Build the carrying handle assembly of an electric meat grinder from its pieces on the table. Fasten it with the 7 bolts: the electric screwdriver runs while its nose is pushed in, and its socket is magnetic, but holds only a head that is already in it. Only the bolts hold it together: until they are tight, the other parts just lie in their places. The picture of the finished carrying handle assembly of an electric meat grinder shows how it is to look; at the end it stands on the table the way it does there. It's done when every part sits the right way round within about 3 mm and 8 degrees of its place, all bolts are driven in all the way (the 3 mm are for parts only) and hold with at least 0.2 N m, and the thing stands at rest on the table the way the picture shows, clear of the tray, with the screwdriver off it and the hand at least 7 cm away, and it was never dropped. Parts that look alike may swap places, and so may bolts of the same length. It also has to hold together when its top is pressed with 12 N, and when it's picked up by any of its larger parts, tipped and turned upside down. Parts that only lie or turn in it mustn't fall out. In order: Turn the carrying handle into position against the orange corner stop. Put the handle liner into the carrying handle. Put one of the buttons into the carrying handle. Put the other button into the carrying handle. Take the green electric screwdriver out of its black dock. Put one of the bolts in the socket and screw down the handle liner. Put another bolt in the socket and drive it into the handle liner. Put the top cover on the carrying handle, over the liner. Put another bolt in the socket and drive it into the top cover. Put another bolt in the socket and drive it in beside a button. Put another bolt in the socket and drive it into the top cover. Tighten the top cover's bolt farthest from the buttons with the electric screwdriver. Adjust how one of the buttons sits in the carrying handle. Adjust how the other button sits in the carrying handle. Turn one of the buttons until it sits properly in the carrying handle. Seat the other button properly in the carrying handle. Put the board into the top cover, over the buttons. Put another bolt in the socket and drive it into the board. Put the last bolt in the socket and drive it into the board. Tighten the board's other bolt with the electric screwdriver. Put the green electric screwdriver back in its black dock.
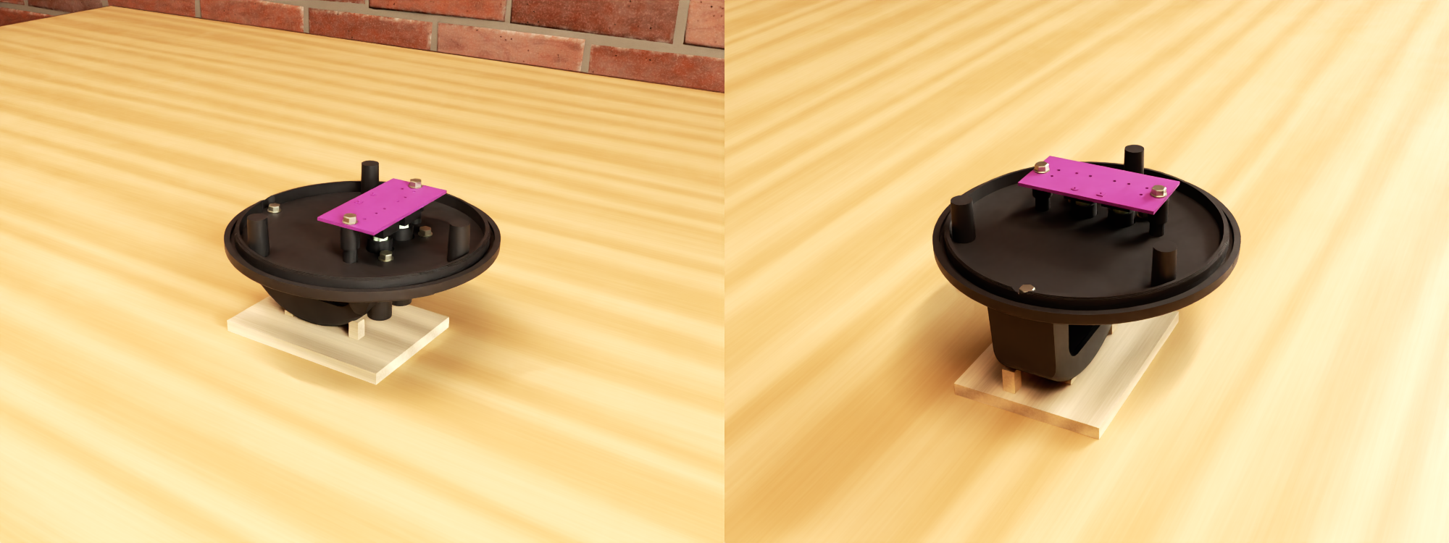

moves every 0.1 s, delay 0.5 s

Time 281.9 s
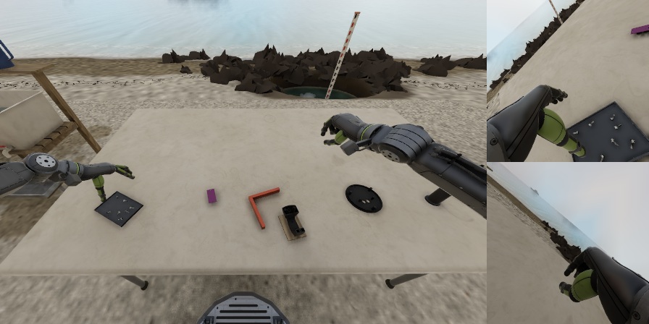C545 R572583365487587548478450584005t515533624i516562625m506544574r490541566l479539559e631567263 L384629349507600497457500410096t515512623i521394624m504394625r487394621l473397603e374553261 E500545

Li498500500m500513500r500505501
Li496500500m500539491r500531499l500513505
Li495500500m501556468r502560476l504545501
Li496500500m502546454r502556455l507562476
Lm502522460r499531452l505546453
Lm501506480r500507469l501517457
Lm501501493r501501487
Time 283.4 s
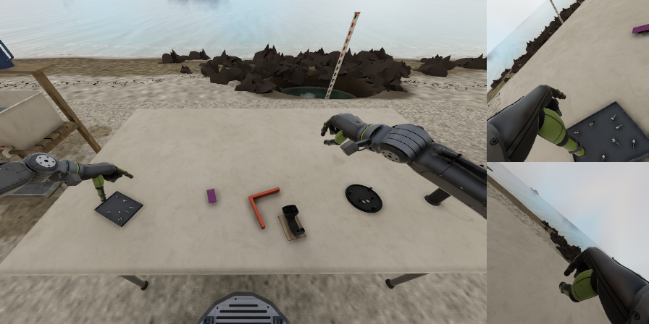C545 R571583365487587548478450584005t515533624i516562625m506544574r490541566l479539559e631567263 L384629349506600497457500410069t515511623i515397624m506457574r490460567l479461560e374553261 E500545

Lt501489484i501510493
Lt501489488i501509498
Lt501488494i501512500
Lt501490498i501511500
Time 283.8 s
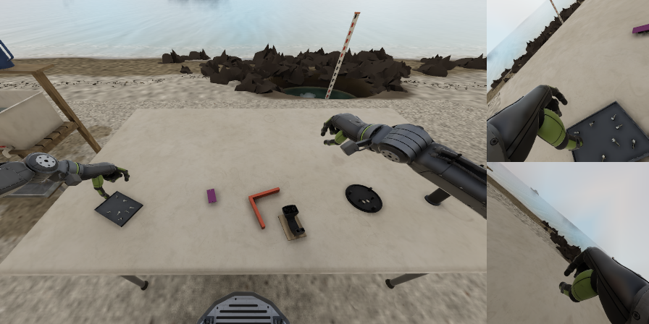C545 R571583365487587548478450584005t515533624i516562625m506544574r490541566l479539559e631567263 L384629349506600497457500410042t515495623i516419614m506457574r490459567l479461560e374553261 E500545

Lt501490500i500505501
Li501504500
Lt500493500i500502500
Lt500502499i501504498r500500499
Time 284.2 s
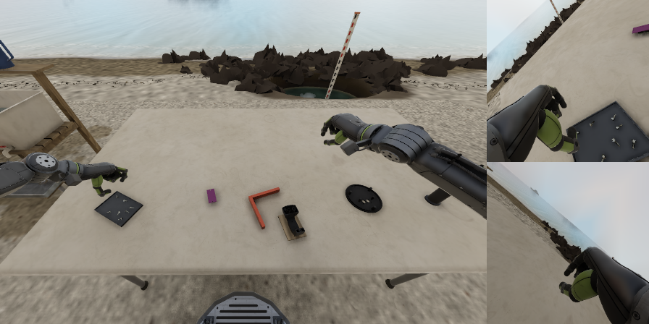C545 R571583365487587548478450584005t515533624i516562625m506544574r490541566l479539559e631567263 L384629349506600497457500410021t516480607i517432607m506457574r490459567l479461560e374553261 E500545

Lt500498497i501508496m500500498r500500497l500500498
Lt501493495i502511494m500500497l500500497
Lt501490496i502509495m500500497r500500497l501500497
Lt501493498i501503499m500500497r500500497l501499497
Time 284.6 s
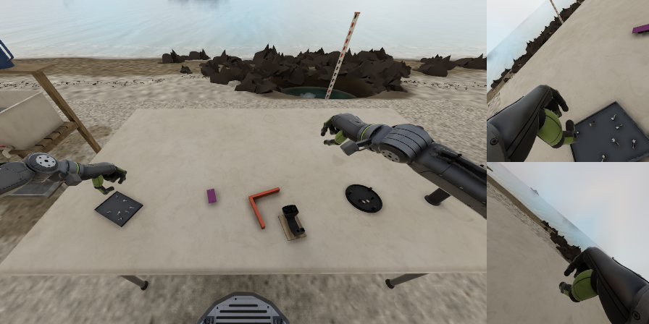C545 R571583365487587548478450584005t515533624i516562625m506544574r490541566l479539559e631567263 L384629349506600497457500410007t517470607i518439608m506457574r490459567l479461560e374553261 E500545

Lt500503504i498490505m500500502r500500502l500500502
L500500499t499504503m500500502r500500502l500500504
Lt499504503m500500504
L500501500r500500502
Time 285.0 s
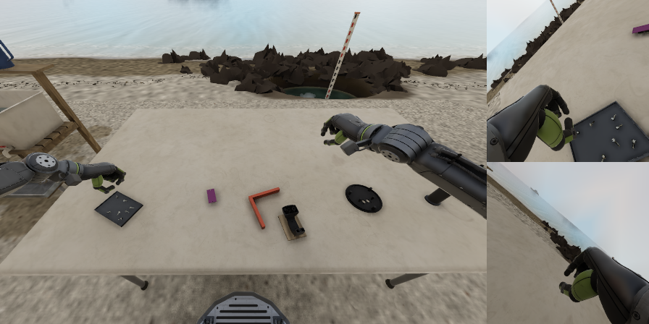C545 R571583365487587548478450584005t515533624i516562625m506544574r490541566l479539559e631567263 L384629349506600497457500410000t518464602i520449602m506457571r490459563l479461557e374553261 E500545

L500502500t500501501
L500503500
L499502500
L499502500
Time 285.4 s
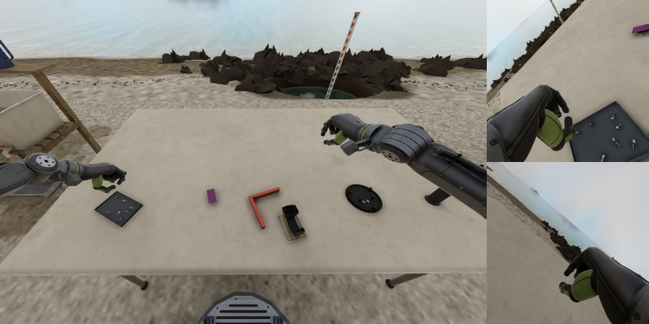C545 R571583365487587548478450584005t515533624i516562625m506544574r490541566l479539559e631567263 L384630349506600497457500410002t517466605i518440607m506457573r490460565l479461559e374553261 E500545

L499502500
L499503500
L499503500
L499503500
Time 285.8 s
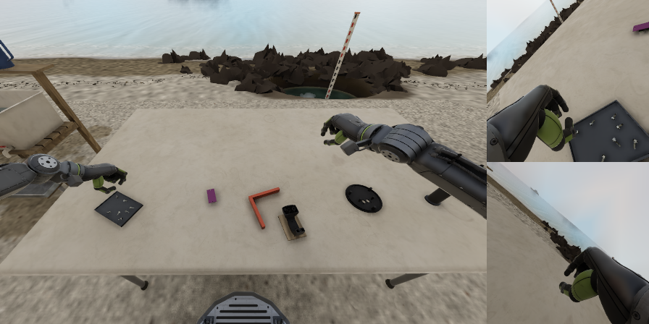C545 R571583365487587548478450584005t515533624i516562625m506544574r490541566l479539559e631567263 L383631350507600497457500410004t517467606i518439607m506457574r490460566l479461560e374554262 E500545

L498503500
L499503501
L500502501
L499502500
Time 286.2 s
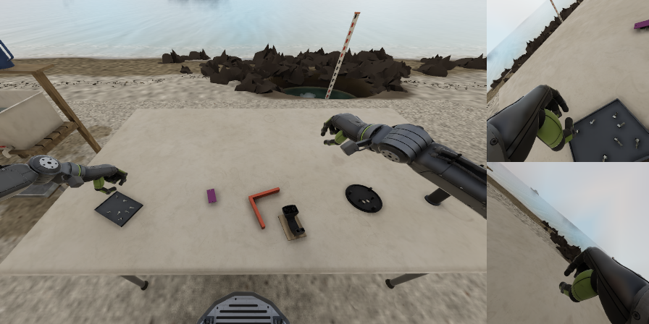C545 R571583365487587548478450584005t515533624i516562625m506544574r490541566l479539559e631567263 L383633350507600497457500410004t517467606i518439607m506457574r490460566l479461560e375555263 E500545

hold
L500500500
hold
hold
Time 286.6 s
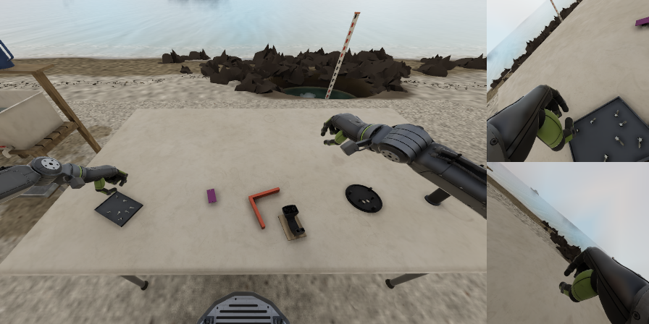C545 R571583365487587548478450584005t515533624i516562625m506544574r490541566l479539559e631567263 L382635351507600497457500410004t517467606i518439607m506457574r490460566l479461560e375556264 E500545

hold
hold
hold
hold
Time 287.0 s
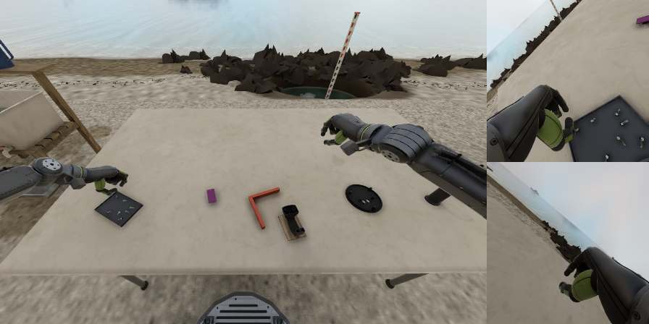C545 R571583365487587548478450584005t515533624i516562625m506544574r490541566l479539559e631567263 L382635351506600497457500410004t517467606i518439607m506457574r490460566l479461560e375556265 E500545

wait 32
L502502498
L504506496
L506511494
L506513493
L505512495
L503508497
L502503499
L501501499
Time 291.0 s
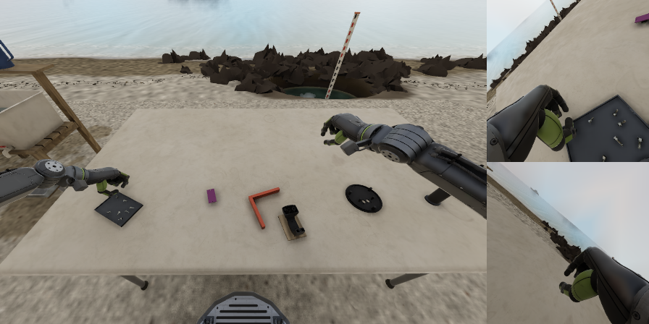C545 R571583365487587548478450584005t515533624i516562625m506544574r490541566l479539559e631567263 L383638350506600497457500410004t517467606i518439607m506457574r490460566l479461560e375557264 E500545

L500499499
hold
hold
hold
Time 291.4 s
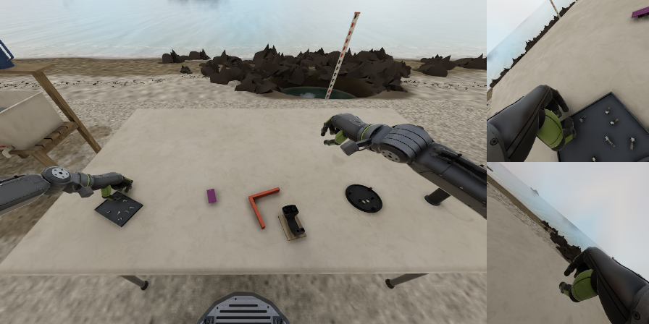C545 R571583365487587548478450584005t515533624i516562625m506544574r490541566l479539559e631567263 L384643349507600497457500410004t517467606i518439607m506457574r490460566l479461560e375558264 E500545

L501500499
L500501499
L500501500
L501501500
L501502499
L500502499
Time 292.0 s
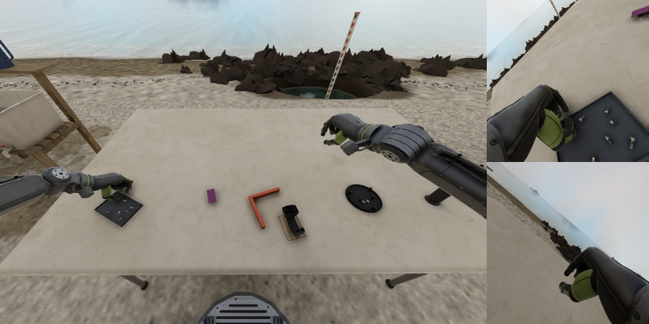C545 R571583365487587548478450584005t515533624i516562625m506544574r490541566l479539559e631567263 L384643349506600497457500410004t517467606i518439607m506457574r490460566l479461560e376558264 E500545

L500502499
L501498499
L501498499
hold
